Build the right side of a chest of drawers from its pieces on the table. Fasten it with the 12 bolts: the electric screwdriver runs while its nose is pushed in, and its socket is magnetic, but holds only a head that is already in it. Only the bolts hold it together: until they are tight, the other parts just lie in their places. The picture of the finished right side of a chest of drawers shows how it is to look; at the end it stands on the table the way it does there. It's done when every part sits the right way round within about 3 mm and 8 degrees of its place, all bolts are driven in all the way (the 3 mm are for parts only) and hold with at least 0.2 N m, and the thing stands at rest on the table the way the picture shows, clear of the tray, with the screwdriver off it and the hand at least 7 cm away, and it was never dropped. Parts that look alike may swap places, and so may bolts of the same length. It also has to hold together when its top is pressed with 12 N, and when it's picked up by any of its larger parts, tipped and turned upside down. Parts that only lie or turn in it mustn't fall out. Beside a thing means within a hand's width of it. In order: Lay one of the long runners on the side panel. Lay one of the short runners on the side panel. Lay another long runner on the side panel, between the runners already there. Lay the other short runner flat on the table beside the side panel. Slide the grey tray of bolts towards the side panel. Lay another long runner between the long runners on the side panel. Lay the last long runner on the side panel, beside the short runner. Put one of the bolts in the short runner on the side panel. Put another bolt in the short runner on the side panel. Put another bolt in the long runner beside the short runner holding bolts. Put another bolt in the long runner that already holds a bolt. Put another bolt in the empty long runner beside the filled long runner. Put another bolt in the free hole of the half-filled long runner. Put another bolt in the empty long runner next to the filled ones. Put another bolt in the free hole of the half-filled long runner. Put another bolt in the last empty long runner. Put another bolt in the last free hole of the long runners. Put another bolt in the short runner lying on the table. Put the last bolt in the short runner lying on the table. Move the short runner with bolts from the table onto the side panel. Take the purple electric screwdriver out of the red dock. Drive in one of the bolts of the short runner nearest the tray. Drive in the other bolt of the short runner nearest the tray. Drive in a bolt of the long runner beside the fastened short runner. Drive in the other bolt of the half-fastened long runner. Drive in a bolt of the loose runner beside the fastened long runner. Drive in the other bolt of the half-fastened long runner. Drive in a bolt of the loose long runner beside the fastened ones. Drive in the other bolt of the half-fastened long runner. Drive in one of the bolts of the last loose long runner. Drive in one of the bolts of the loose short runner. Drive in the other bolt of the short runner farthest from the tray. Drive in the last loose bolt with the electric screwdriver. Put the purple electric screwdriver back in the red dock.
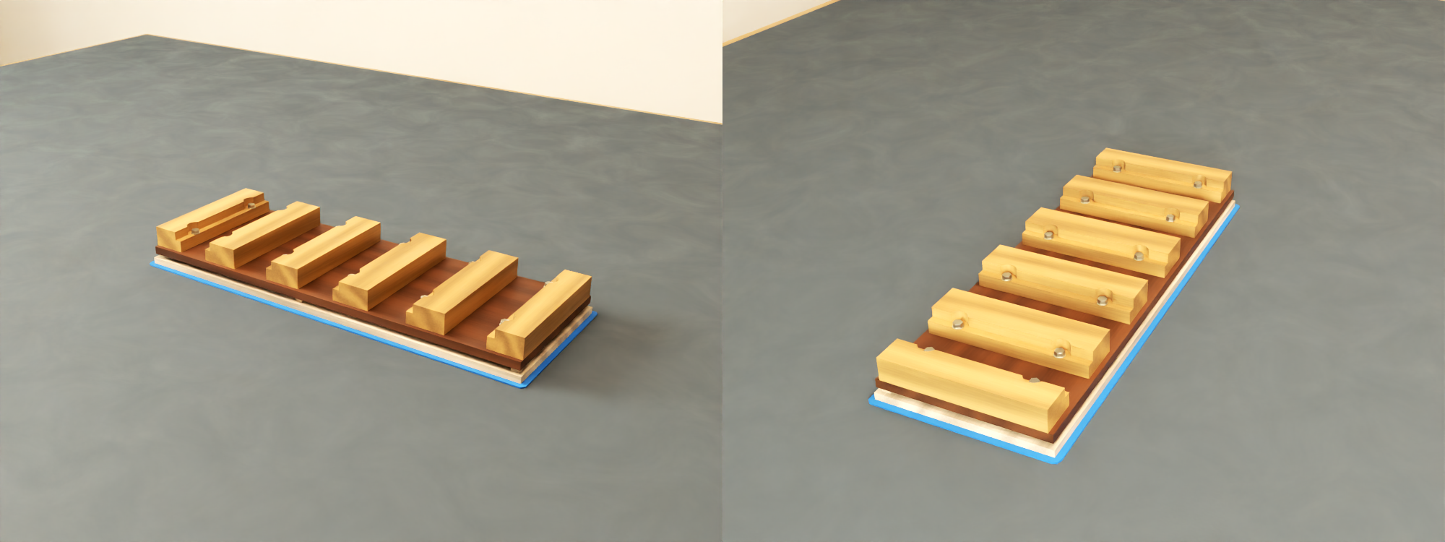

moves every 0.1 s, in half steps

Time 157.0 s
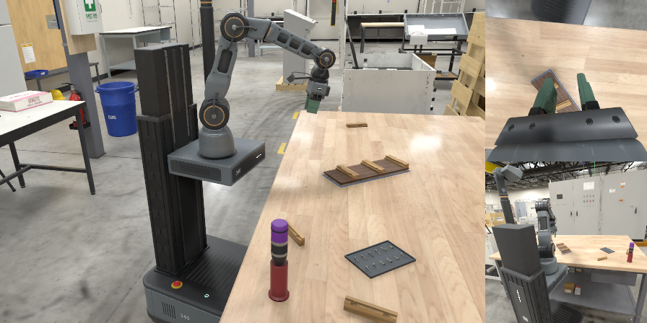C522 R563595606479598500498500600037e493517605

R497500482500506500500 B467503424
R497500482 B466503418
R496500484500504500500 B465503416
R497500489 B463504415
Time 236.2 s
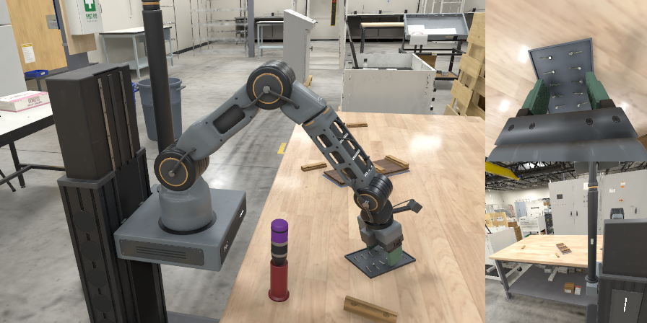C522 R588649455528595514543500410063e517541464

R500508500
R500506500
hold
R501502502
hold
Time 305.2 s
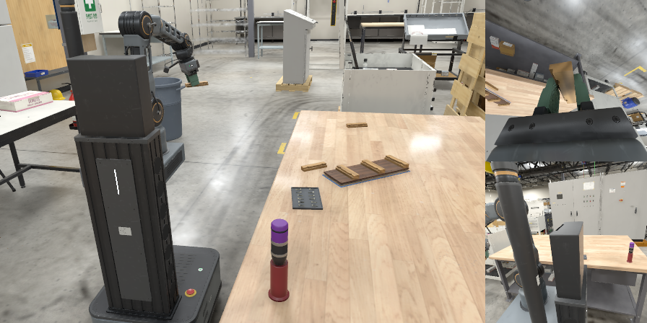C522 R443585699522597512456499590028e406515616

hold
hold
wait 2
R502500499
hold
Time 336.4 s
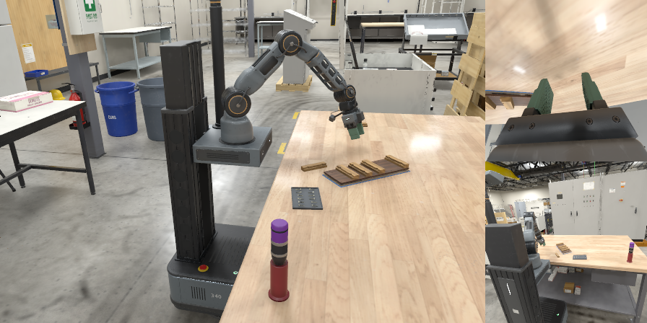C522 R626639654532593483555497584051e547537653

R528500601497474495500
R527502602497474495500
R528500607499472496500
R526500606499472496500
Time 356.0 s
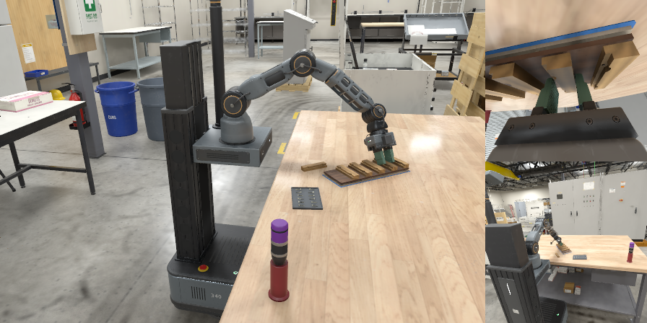C522 R636646592519587454593500538036e559554630

hold
hold
hold
hold
hold
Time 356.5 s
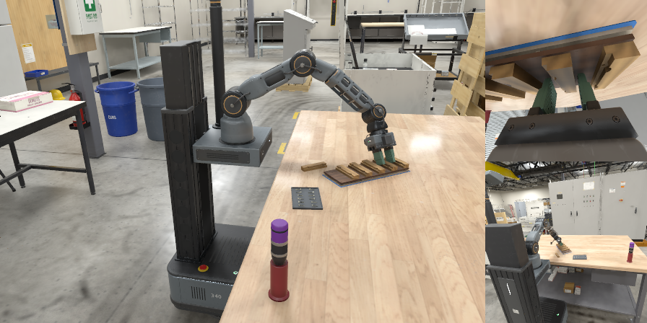C522 R636646592519587454593500538038e559554630

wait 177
R500498500
R500492500
R500484500
R500476500
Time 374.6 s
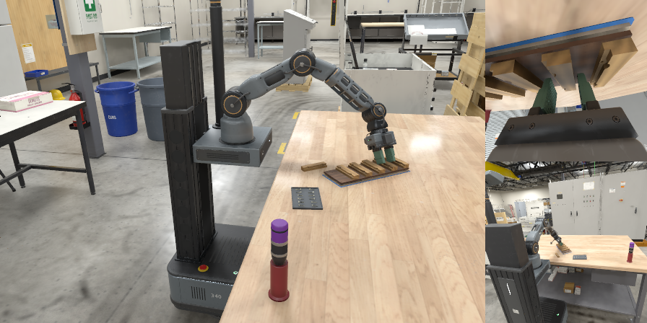C522 R636644592519587454593500538038e558553630

R498474499
R497478497
R490480493500500500475
R479474485500502500500
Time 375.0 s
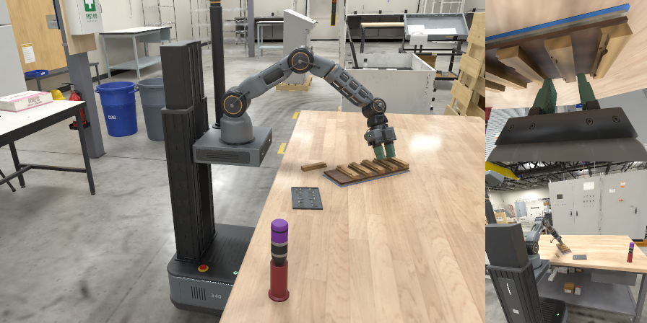C522 R636640592519587454592500538038e556550630

R466466475498508499500
R450466466498520501500
R437472460497532503500
R431482460494546505500
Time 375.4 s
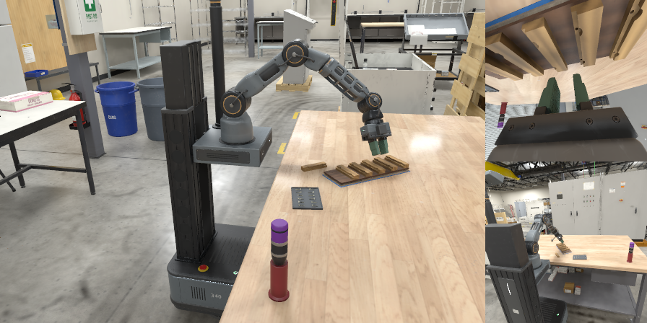C522 R626633585512586451597501526021e551543628

R429492459494556506500
R429498457493562508500
R430500455491564508500
R429502457492564506500
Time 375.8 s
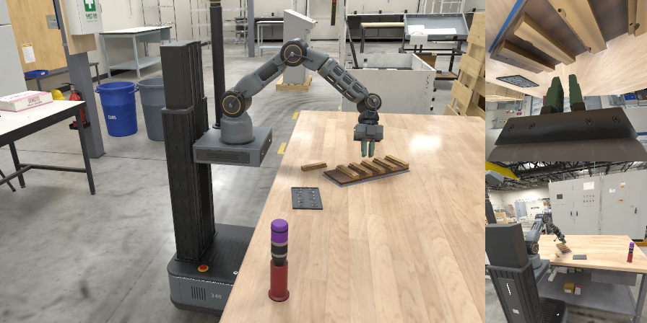C522 R611632576486584447599506484013e550543625

R428502461492566506500
R430502462492566506500
R434502463493564508500
R434502463493564508500
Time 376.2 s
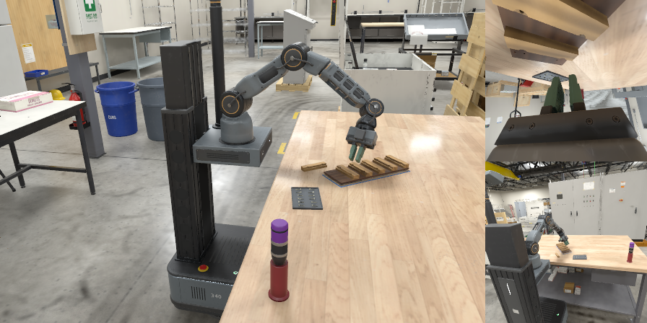C522 R596632569459580455580508441013e551547619

R432500462492564506500
R433500465492564506500
R433502467492564506500
R435502465494564506500
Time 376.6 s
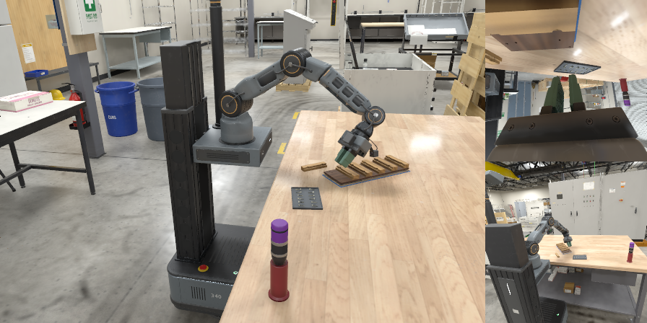C522 R584632562441576472549507413013e550551610

R435500465494564506500
R435502467494564506500
R434506469494558506500
R435516467494550506500
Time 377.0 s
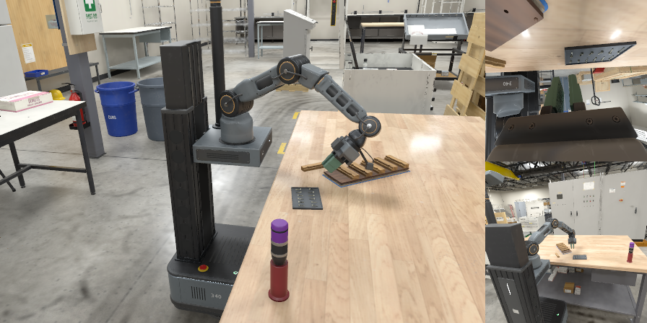C522 R569633555431572502500503400013e546555600

R440526465494538505500
R448534465497524503500
R460534473498512501500
R472530481
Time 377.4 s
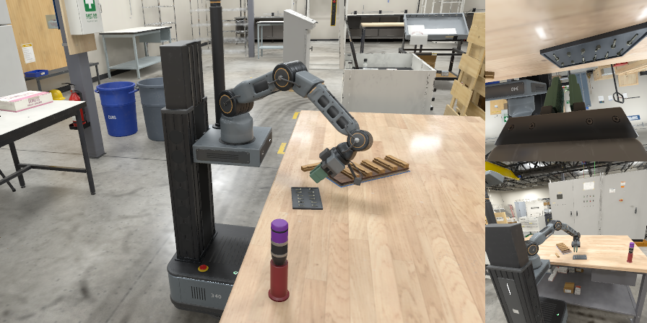C522 R557639548431571514480500402013e542559593

R481520486500500500500
R492510493
hold
hold
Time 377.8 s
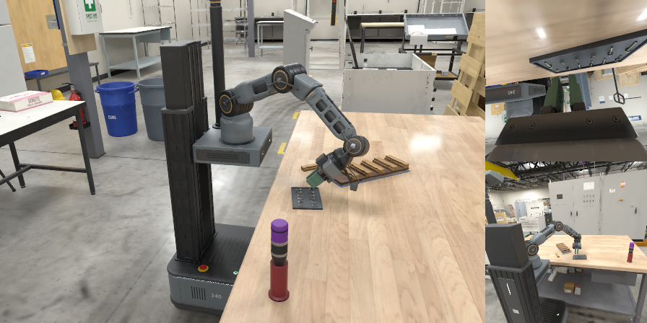C522 R555642546431571514480500402013e541561591

R500500500
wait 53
R500502500
R500506500
R498512499
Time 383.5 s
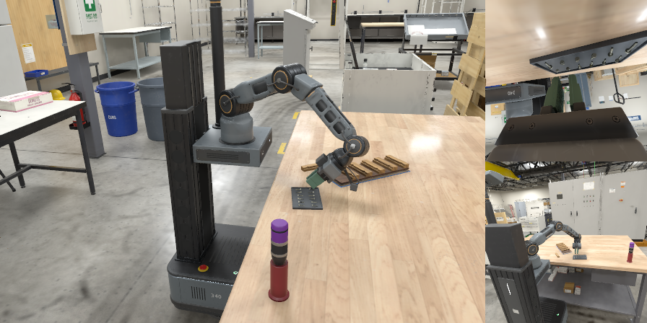C522 R555642546431571514480500402013e541561591

R498516499
R500518500
R500520500
R500518500
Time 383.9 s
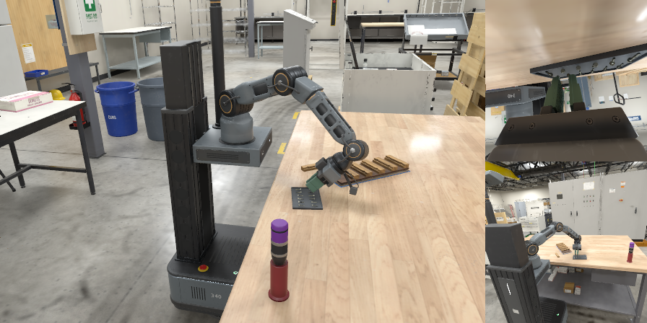C522 R555646546431571514480500402013e542563590

R500512500
R500506500
hold
hold
